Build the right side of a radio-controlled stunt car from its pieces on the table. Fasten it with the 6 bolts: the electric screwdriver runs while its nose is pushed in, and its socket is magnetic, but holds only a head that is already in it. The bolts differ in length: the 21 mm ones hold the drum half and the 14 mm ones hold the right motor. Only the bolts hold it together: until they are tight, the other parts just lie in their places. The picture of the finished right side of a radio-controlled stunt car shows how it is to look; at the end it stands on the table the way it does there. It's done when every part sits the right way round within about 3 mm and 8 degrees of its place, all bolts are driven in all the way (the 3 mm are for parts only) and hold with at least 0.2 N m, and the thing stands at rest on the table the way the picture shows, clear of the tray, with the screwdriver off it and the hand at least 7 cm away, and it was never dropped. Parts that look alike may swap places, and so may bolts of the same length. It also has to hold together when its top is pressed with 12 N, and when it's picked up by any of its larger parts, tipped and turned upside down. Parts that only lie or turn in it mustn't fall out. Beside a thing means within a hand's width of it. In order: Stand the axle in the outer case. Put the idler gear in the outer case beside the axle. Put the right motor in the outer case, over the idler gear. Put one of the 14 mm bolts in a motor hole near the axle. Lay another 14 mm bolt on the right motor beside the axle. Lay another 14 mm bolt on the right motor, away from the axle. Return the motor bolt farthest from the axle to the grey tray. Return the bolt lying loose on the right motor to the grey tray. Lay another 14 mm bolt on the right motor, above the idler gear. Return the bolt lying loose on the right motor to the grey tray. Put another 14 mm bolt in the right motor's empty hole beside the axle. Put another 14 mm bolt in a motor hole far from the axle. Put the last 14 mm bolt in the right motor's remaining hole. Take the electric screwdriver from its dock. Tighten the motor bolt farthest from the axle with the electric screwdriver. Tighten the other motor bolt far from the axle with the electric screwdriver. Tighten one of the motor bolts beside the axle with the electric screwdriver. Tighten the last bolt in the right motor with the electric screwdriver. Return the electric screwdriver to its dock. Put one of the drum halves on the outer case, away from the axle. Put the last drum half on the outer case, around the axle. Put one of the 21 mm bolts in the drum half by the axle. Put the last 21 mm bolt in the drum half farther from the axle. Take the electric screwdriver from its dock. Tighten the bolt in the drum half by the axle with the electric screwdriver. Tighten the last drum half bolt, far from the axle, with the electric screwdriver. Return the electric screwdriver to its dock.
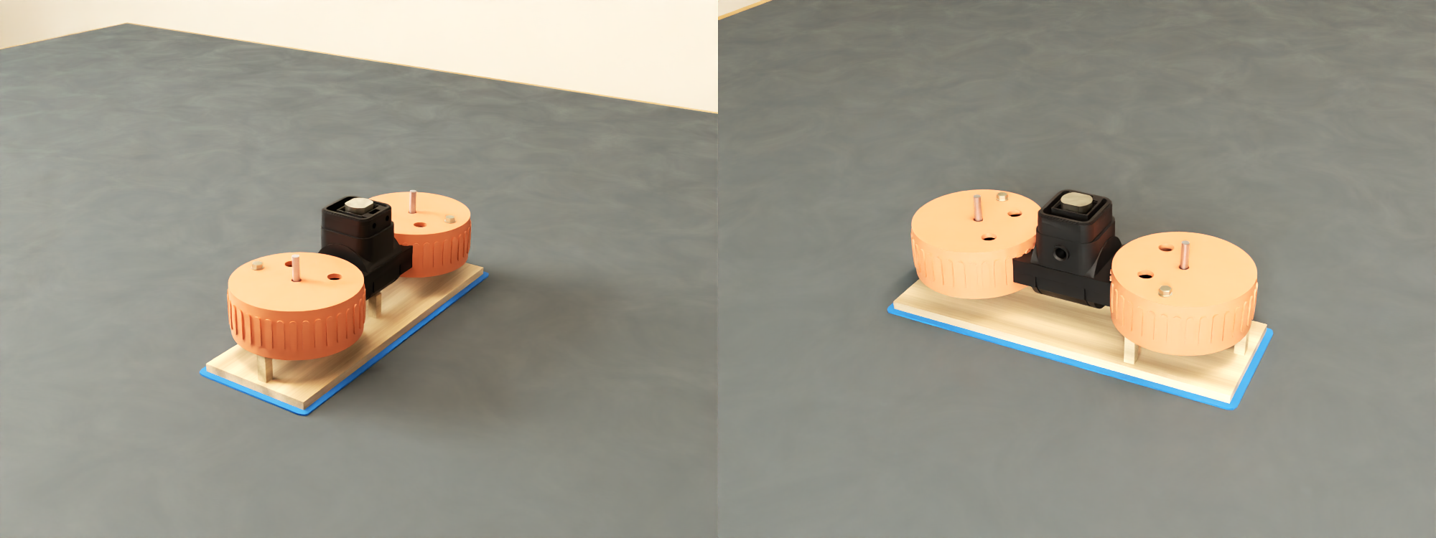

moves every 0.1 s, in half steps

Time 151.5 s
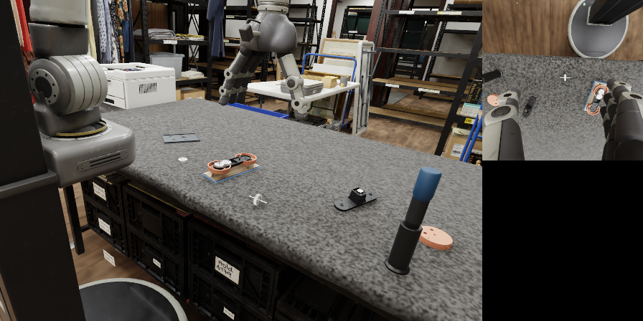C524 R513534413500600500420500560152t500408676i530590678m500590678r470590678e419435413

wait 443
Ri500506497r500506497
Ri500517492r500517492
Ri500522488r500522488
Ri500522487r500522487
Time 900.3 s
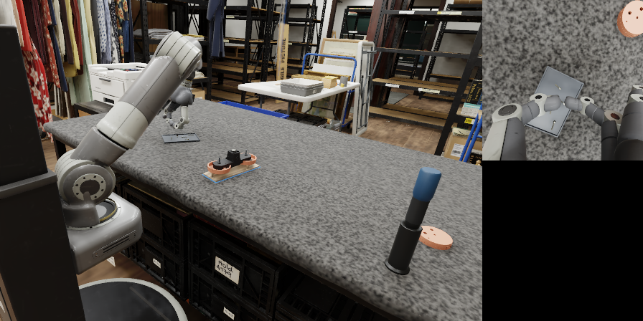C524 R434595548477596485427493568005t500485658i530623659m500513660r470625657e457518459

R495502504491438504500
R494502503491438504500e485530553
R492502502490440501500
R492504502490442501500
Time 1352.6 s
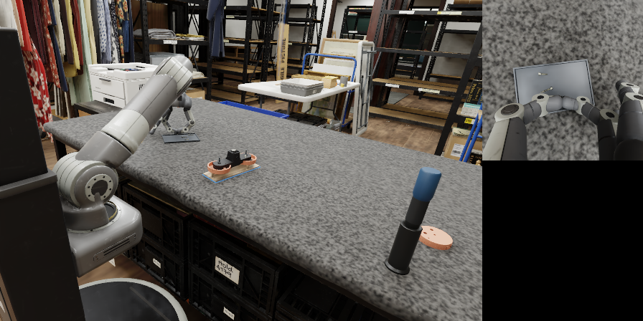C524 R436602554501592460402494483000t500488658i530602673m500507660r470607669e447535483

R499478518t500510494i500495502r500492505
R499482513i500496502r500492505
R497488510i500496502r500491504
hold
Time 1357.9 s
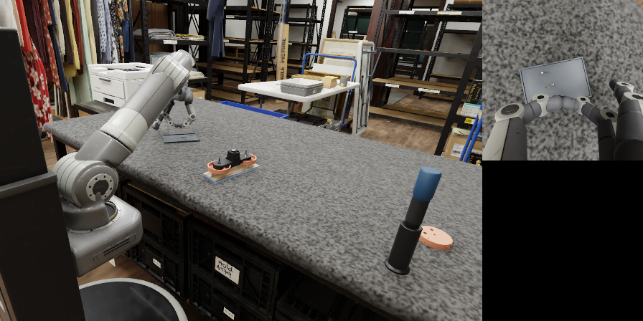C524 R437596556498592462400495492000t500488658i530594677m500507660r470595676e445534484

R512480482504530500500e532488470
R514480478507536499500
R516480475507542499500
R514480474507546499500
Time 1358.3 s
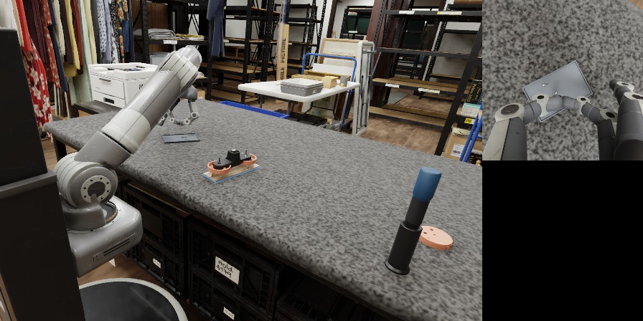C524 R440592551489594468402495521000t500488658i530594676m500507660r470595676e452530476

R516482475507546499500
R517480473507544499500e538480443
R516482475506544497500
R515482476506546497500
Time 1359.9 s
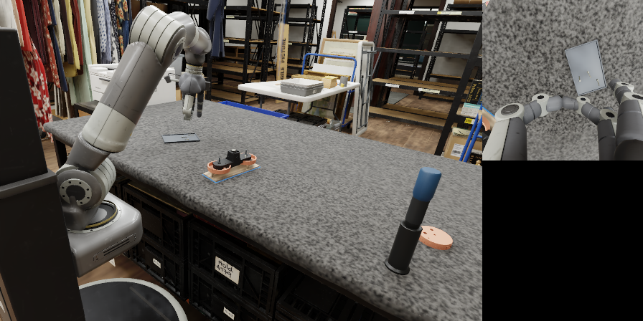C524 R453579529489599504504497600000t500488658i530594676m500507660r470595676e452505429

R513496475499544493500
R513496475498544492500
R513494475498544492500
R515496476497544494500
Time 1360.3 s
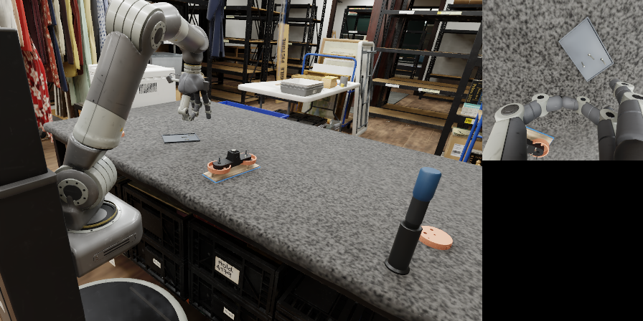C524 R456578524497600505537497593000t500488658i530594676m500507660r470595676e442500424

R514496474495544493500e462484490
R513496475495544493500
R513496477495544493500
R513498477494544494500
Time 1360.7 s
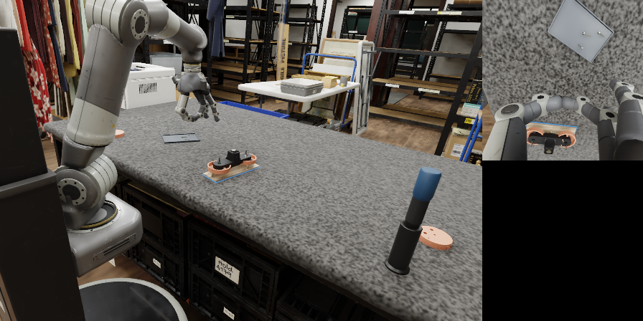C524 R459577518503600501567497574000t500488658i530594676m500507660r470595676e433497423

R513498477494546494500
R515496476493546496500
R515494476493544496500
R515496476493544496500
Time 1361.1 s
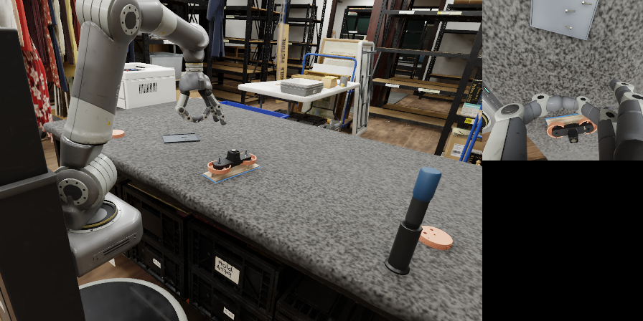C524 R463576513505600495588498547000t500488658i530594676m500507660r470595676e428496424

R513496475493544496500
R515496476492544498500
R515496476491544500500e519506503
R517496477491544500500
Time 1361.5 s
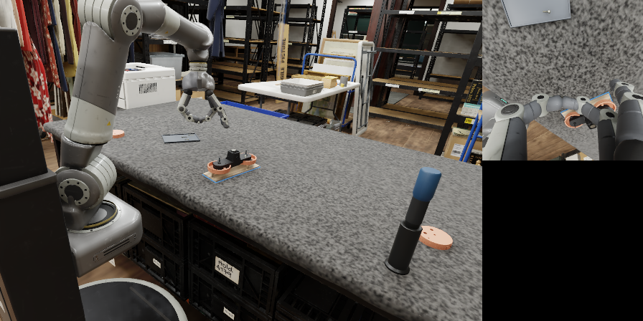C524 R466576507503599487599498514000t500488658i530594676m500507660r470595676e429496424

R517498477491544500500
R514498478491544500500
R517498477491544500500
R517496477492544502500
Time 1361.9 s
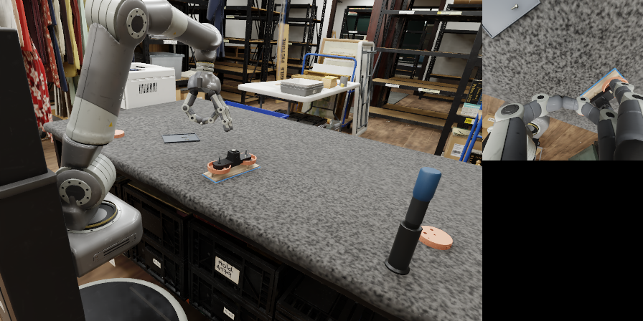C524 R469575502498598481598498480000t500488658i530594676m500507660r470595676e432497425

R517496477492544502500
R517498477492544502500
R515498476493546505500e521506495
R515498476493546505500
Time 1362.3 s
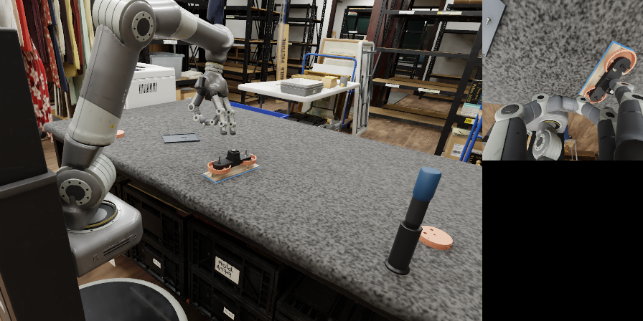C524 R472574497487597478585499447000t500488658i530594676m500507660r470595676e436498425

R517498477493544505500
R515498476494544506500
R519498474494544506500
R519496474494544506500
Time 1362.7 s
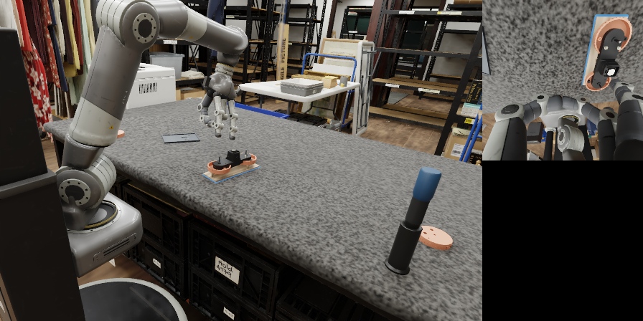C524 R476573492476595480562499421000t500488658i530594676m500507660r470595676e438499424

R516500475496544507500
R516502475496544507500
R518504476496544507500
R518506476498544508500e503500481
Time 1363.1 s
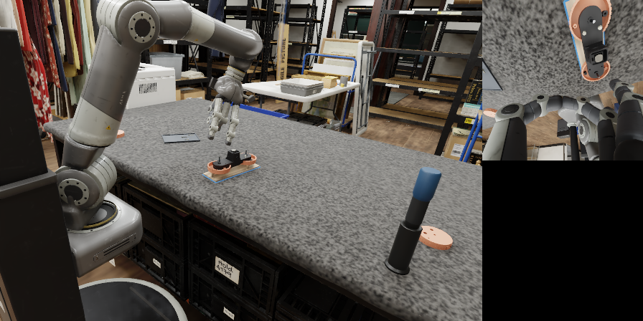C524 R479574487465593487531499405000t500488658i530594676m500507660r470595676e439499422

R516508475499544506500
R515510472499544506500
R514512474501544507500
R514510474501546507500
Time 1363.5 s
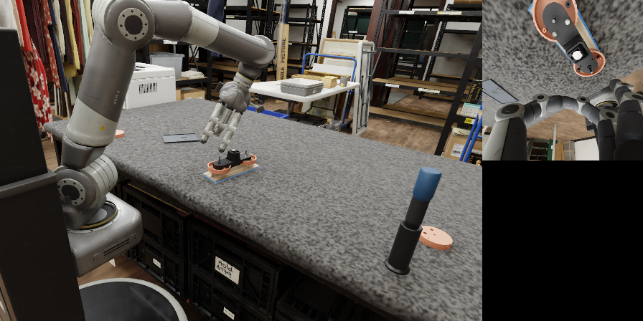C524 R483576481458591501497499400000t500488658i530594676m500507660r470595677e437498419

R514510474501546507500
R514510474502544508500
R515510472502544508500
R515512472503544506500
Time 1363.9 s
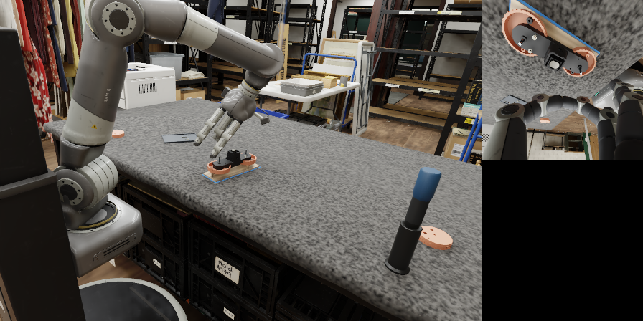C524 R486579476455588517463499407000t500488658i530594676m500507660r470595677e434497416

R514510474503544506500
R513510473505544507500
R514512471506546506500
R513512473504544505500
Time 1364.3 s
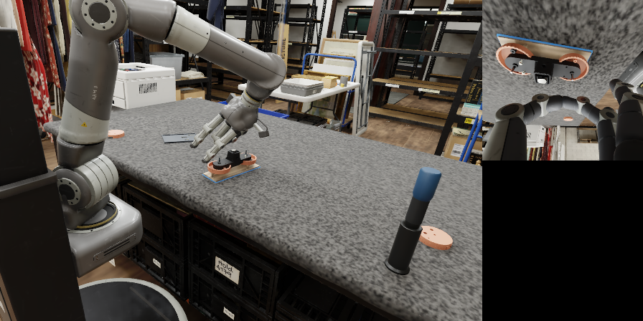C524 R489581470460585536433500426000t500488658i530594676m500507660r470595677e428495415

R512512474504542505500
R513516477505538503500
R509520480505532503500
R506526485504526502500
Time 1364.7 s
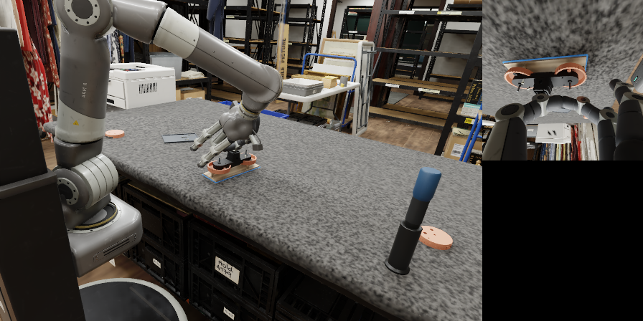C524 R492585466469582548415500447000t500488658i530594676m500507660r470595677e423494414

R506528489502518501500
R503528495500510500500
R501528498
R498522499
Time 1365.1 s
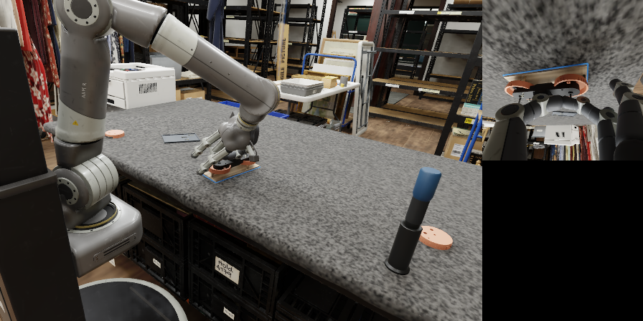C524 R493591465472582551412500452000t500488658i530594676m500507660r470595677e423494414

R498514499
R498508499
hold
hold
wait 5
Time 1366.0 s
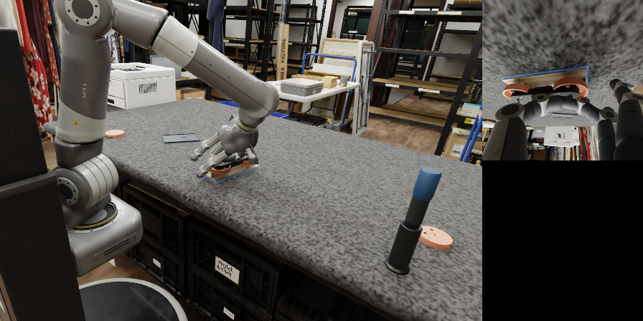C524 R492593465472582551412500452000t500488658i530594676m500507660r470595677e423494414

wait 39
R499502502
R498504504
R498506504
hold
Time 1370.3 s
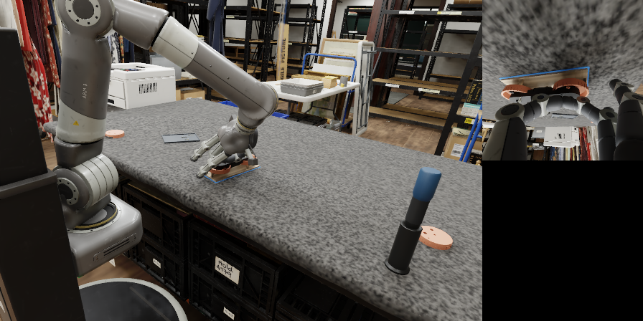C524 R492594465472582551412500452000t500488658i530594676m500507660r470595677e424494414

R501502503
hold
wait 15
R498500499
R498502499503502499500
